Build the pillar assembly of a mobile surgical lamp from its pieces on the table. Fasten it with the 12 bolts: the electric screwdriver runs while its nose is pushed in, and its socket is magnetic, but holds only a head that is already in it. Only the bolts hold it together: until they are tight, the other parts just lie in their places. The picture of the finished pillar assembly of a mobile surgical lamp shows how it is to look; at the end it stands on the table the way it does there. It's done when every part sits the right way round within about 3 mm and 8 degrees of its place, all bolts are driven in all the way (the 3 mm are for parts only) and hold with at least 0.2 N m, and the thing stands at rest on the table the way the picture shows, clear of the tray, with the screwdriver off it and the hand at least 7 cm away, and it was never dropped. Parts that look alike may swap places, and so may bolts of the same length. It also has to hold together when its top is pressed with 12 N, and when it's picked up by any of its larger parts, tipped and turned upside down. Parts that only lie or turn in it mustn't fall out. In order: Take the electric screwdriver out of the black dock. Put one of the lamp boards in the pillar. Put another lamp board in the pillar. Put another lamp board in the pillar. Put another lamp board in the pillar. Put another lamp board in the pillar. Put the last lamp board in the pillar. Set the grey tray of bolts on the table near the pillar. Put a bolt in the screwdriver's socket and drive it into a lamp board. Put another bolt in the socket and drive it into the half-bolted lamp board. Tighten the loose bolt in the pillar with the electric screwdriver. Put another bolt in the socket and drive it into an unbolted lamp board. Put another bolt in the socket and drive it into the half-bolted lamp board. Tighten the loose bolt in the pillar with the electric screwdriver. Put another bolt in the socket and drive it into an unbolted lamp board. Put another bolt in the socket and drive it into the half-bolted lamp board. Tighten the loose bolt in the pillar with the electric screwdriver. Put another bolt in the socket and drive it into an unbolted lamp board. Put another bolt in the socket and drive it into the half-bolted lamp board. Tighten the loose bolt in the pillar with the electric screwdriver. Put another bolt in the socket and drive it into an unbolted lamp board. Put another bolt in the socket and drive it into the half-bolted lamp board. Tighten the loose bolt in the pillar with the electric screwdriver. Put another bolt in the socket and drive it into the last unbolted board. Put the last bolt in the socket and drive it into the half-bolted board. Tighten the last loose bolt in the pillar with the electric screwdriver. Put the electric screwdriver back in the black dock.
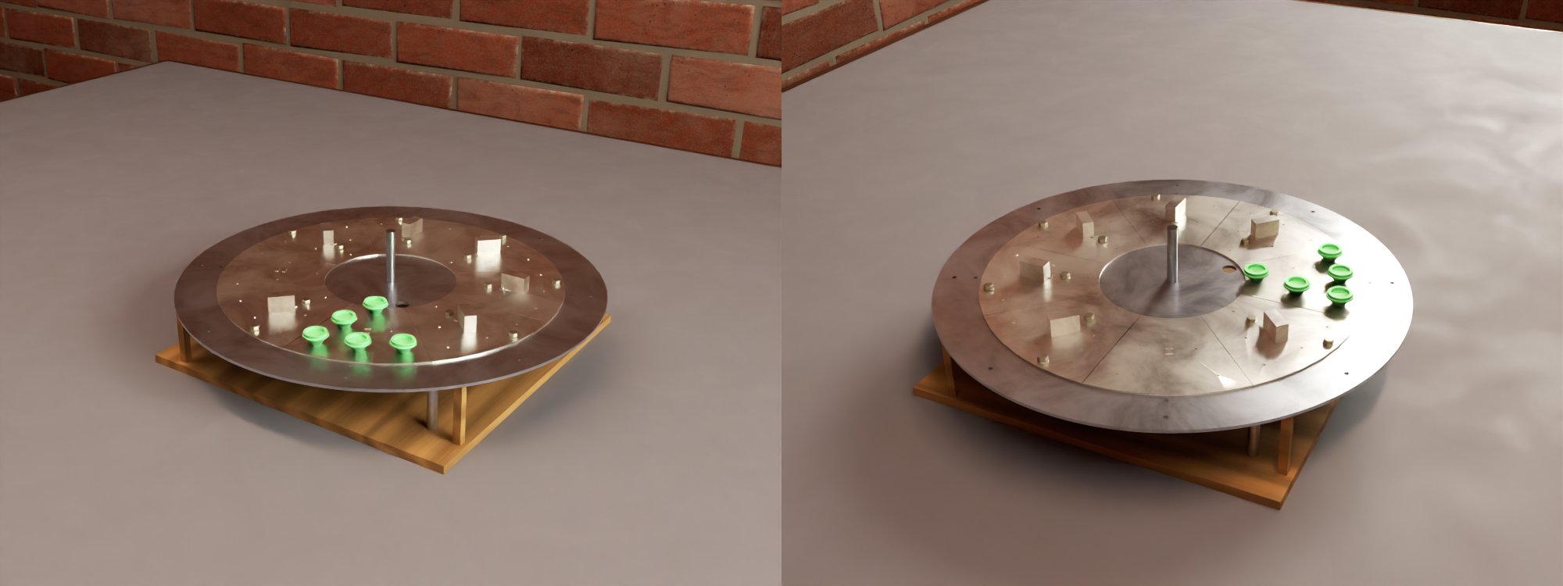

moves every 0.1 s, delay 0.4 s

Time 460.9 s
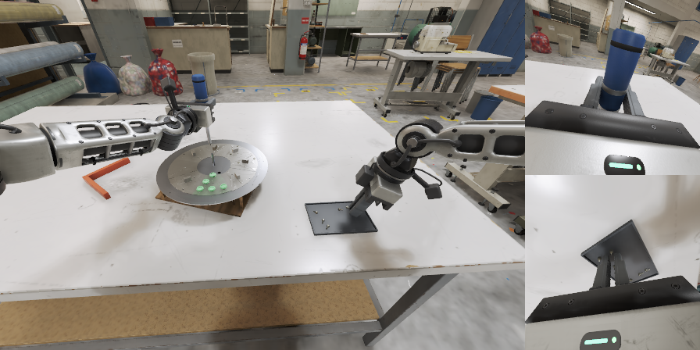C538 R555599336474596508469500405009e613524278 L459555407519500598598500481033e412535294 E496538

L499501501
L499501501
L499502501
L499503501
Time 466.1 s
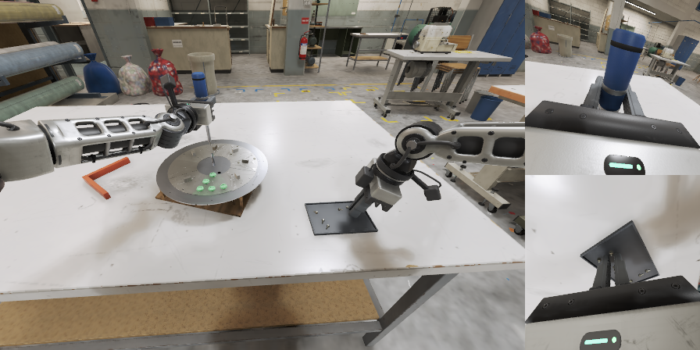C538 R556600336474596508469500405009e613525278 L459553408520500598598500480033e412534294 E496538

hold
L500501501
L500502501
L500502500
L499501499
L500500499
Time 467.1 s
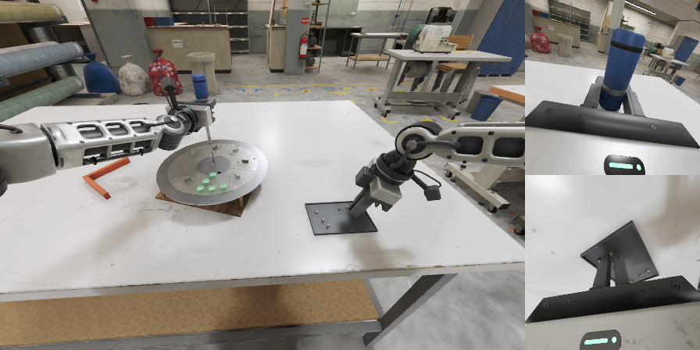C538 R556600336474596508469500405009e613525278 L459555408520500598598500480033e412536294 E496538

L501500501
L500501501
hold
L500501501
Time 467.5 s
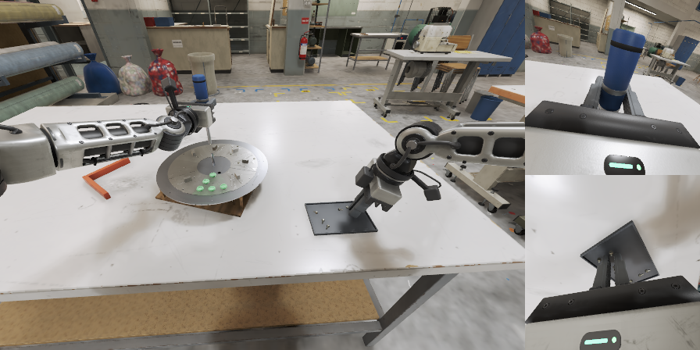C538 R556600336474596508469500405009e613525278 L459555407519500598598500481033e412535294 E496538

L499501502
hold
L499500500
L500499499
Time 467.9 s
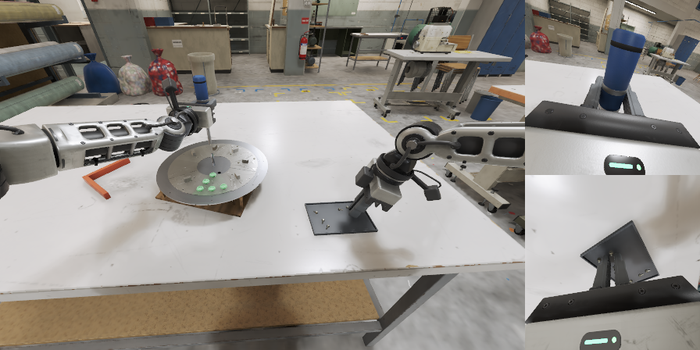C538 R556600336474596508469500405009e613524278 L459555408520500598598500480033e413536294 E496538

L500500498
hold
L501500500
hold
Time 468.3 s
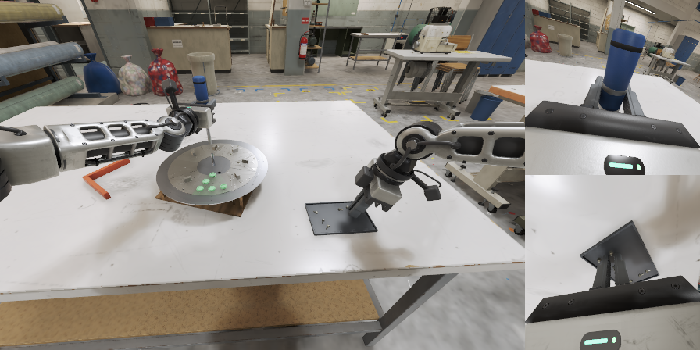C538 R556600336474596508469500405009e613525278 L459556408520500598598499480033e413536294 E496538

L501500501
hold
hold
hold
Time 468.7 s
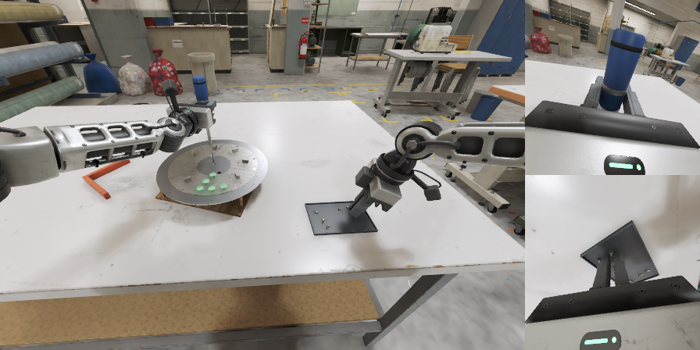C538 R556600336474596508469500405009e613524278 L459556408519500598598500481033e413536294 E496538

hold
L500499499
hold
hold
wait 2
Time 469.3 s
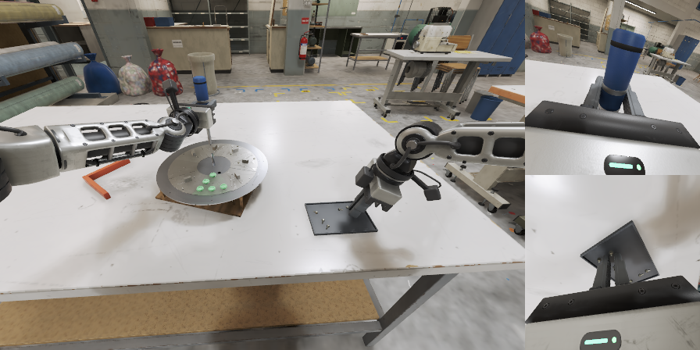C538 R556600336474596508469500405009e613525278 L459556408520500598598500480033e413536294 E496538

hold
L500500500
hold
hold
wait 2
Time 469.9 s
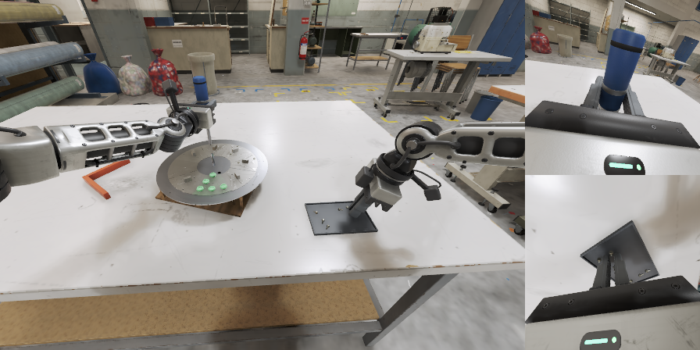C538 R556600336474596508469500405009e613524278 L459556408520500598598500480033e413537294 E496538

R500501500500500500491 L500500500
L500501500
L500502500
L500504500
L500506500
L500506500
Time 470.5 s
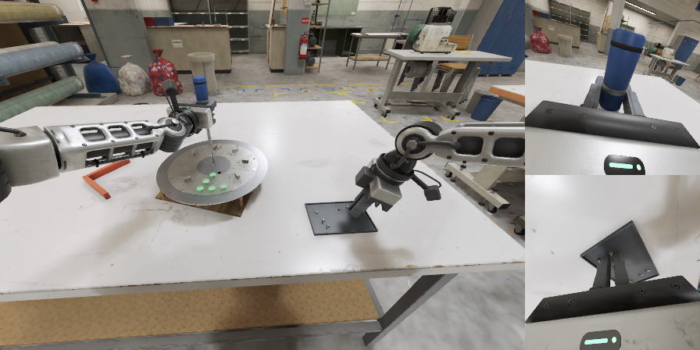C538 R556600336474596508469500405002e613524278 L459556408520500598598500480033e413537294 E496538

L500506500499500500500
R500500500500499500500
R500497500500497500500
R500492500500493501500
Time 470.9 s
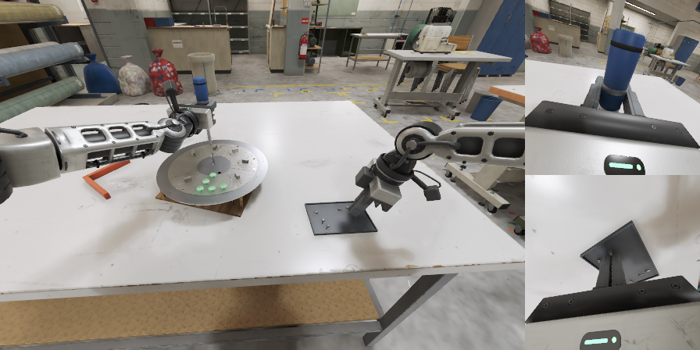C538 R556600336474596508469500405002e613525278 L459556408519500598598499481033e413537294 E496538

R500486500500487500500
R499482499500478500500
R496479498500469500500
R493479496500463500500
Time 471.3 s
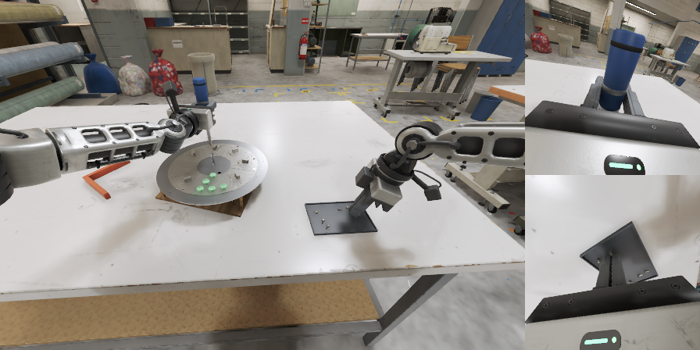C538 R555599335474596507472500404002e614524278 L459556408519500598598499481033e413537294 E496538

R490480495500460500500 L500505499
R487482493500458500500
R485484492500458500500e482491516
R483485492500458500500 Le501498501
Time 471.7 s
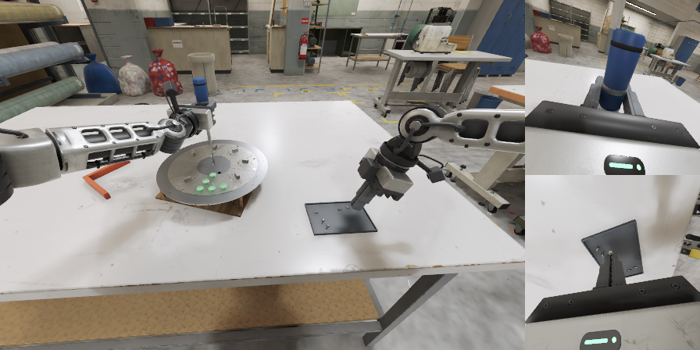C538 R555591335473596498508500400002e612523280 L459556408519500598598499481033e413537294 E496538

R483485492500458500500 L500503500
R483486492500458500500 L500500500
R483486491500458500500 L500500500
R482485492500458500500 L500500500
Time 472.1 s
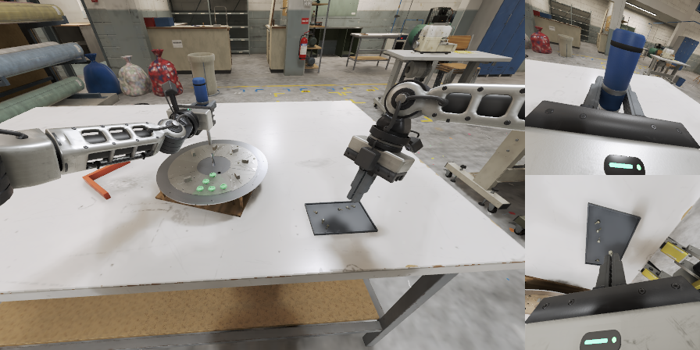C538 R549583331479596482564500423002e604519287 L459556408519500598598499481033e413537294 E496538

R482484493501458500500 L500499500
R483485495500459500500
R484485495500459500500
R485485495500458500500
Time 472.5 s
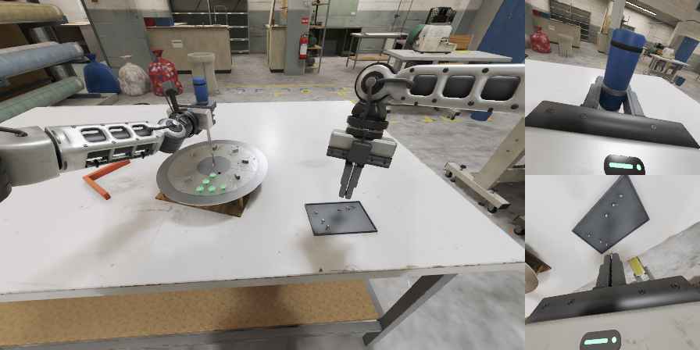C538 R542577328493596473597500475002e596517293 L459556408519500598598499481033e413536294 E496538

R485484494500458500500 L500499499
R483484495500458500500e480489504
R483485496500460501500
R484487496500464500500e483485500
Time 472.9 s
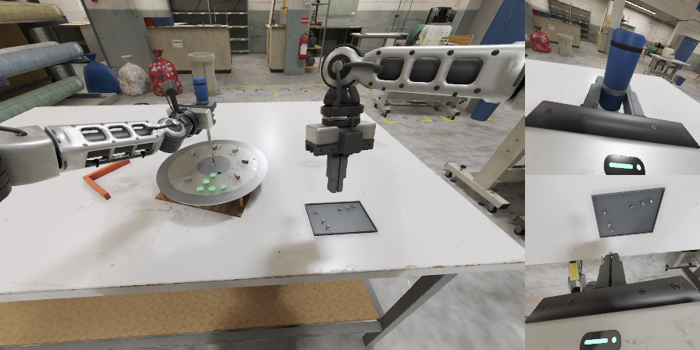C538 R534571325510596474593500536002e587514298 L459556408519501598598499481033e413536294 E496538

R487489497500470500500e486483498
R490492498500479500500
R494496499500487501500
hold
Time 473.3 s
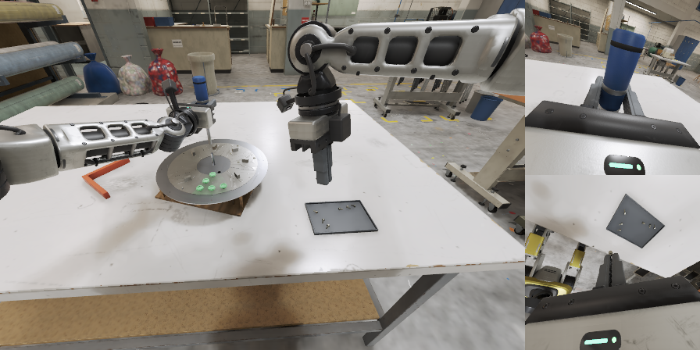C538 R528563324522596484557500582002e579509299 L459555408519500598598499481033e413536294 E496538

hold
R500500499500500500500
hold
hold
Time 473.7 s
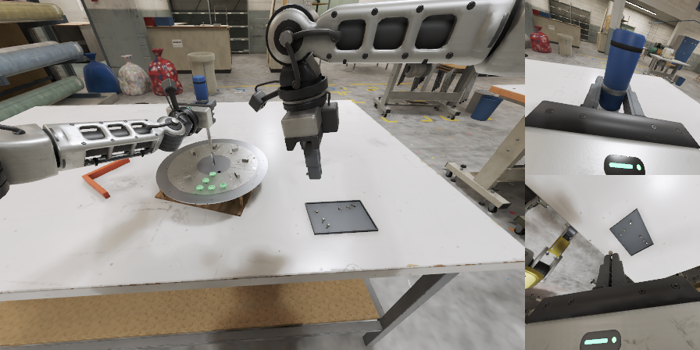C538 R524561323525596491532500595002e576506299 L459555408519500598598499481033e413536294 E496538

hold
hold
hold
hold
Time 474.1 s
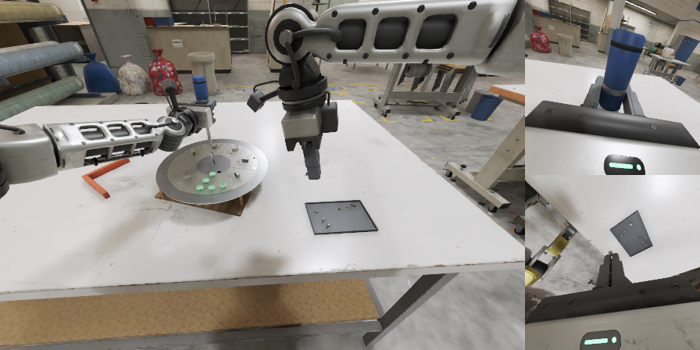C538 R524561323525596491531500595002e576506299 L459555408519500598598499481033e413536294 E496538

hold
hold
hold
hold
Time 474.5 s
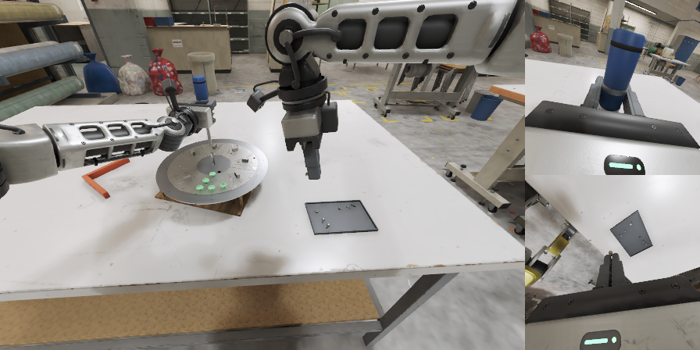C538 R524561323525596491531500595002e576506299 L459555408519500598598499481033e413536294 E496538

L500500500
L498500500499500499500
L497500500499500497500
L494501501499500495500
L492501501498500493500
L491502502498500492500
L491502502498500492500
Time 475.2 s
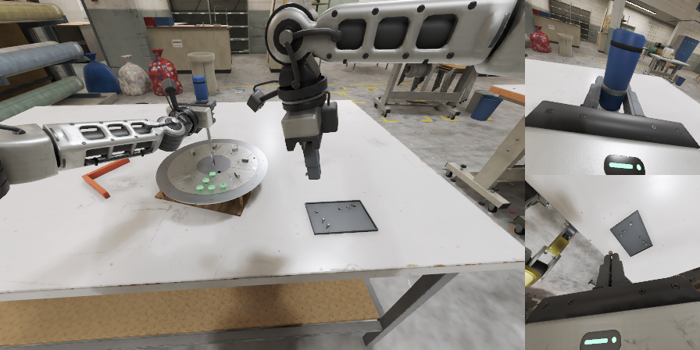C538 R524561323525596491531500595002e576506299 L458555408519500598598498481033e412536294 E496538

L490502502498500492500
L490503501498500491500
L490503501498499491500
L491503501498499492500
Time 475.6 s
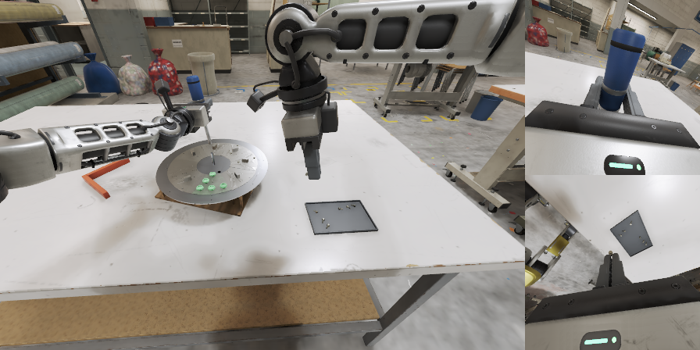C538 R524561323525596492531500595002e576506299 L455556409519501598597487481033e411538293 E496538

L491503501498500492500
L492503501498500492500
L493503501498500493500
L496502501498500495500
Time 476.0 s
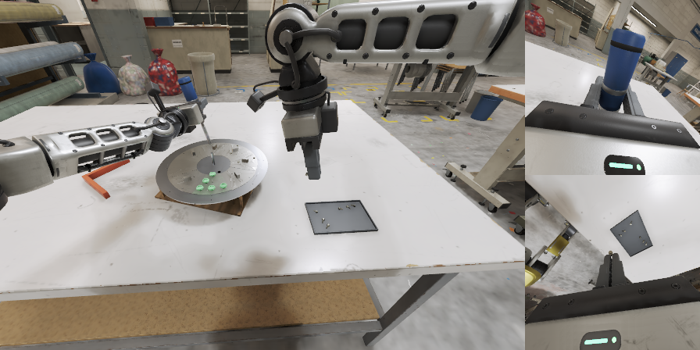C538 R524561323525596491531500595002e576506299 L451556410519500598595475482033e409541292 E496538

L498499500499500497500
L500495500
L500488500500501499500e499489500
L501480499
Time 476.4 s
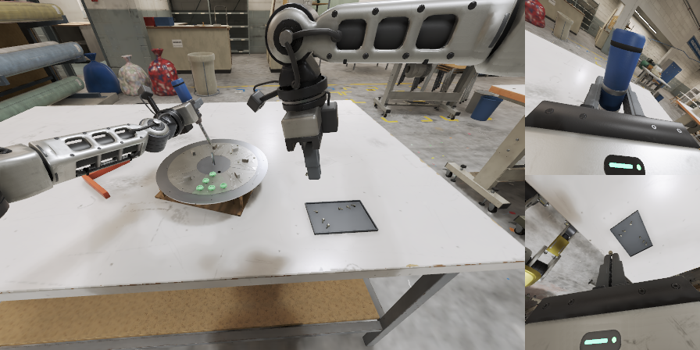C538 R524561323525596491531500595002e576506299 L448557410519500598592464483033e408544291 E496538

L502474496500500497500
L506480491498500496500
L510483483498501493500
L514487474498501489500
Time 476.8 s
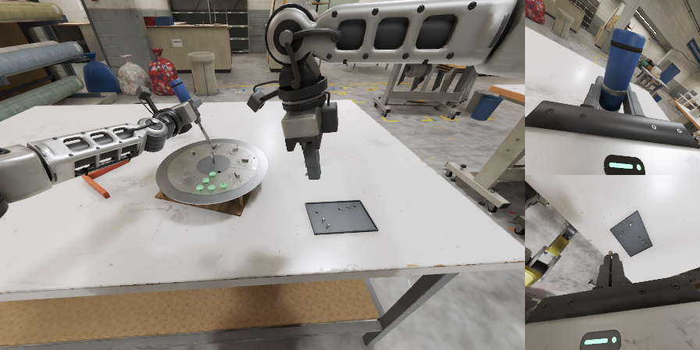C538 R524562323525596491531500595002e576506299 L447557410520501598591463482033e408541291 E496538

L518494465497502486500
L521498460496502484500
L523501457496502483500
L525503457495502482500e487506489
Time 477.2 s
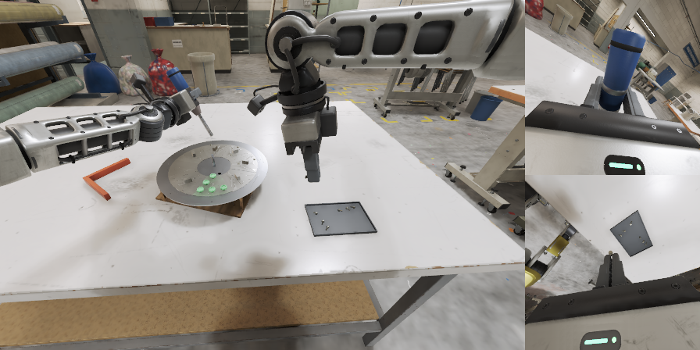C538 R524562323525596491531500595002e576506299 L451548405520501598587455482033e403535289 E496538

Re499503499 L524503457495503482500
L523502457496503482500e490509491
L523504457496502483500
L525499458496502482500
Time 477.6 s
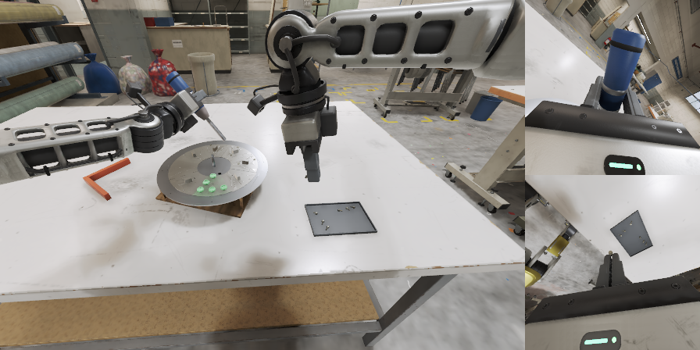C538 R524562323525596491531500595002e576506299 L459549387523502597574434484033e396537283 E496538

L526502458496502482500
L525503459496502483500e502514500
L525503460496502484500
L524502464497502485500
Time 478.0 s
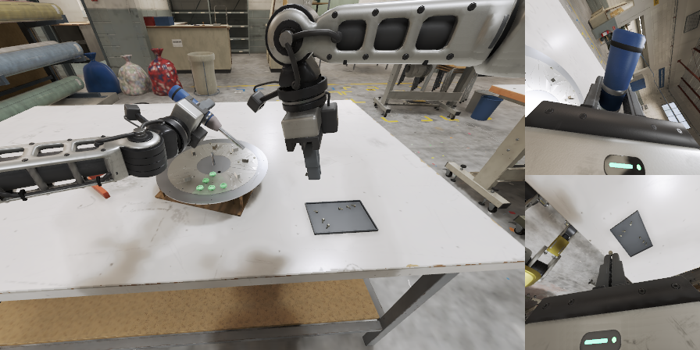C538 R524561323525596491531500595002e576506299 L469548369527503596554417487033e392540280 E496538

L523504471498502489500
L522504479499501493500e514510510
L520504486499501496500
L517503491
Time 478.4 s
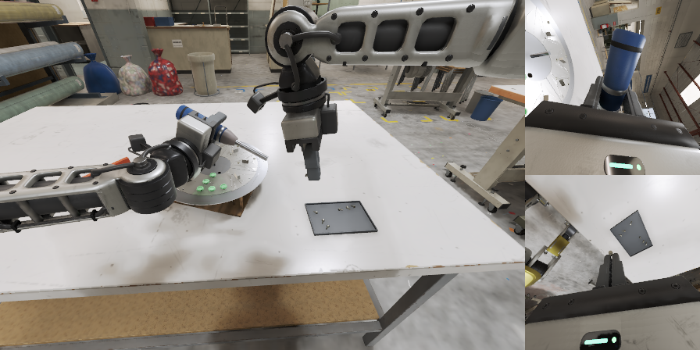C538 R524561323525596491531500595002e576506299 L479551352530502595532406492033e394547281 E496538

L511502495
L507501498
hold
hold
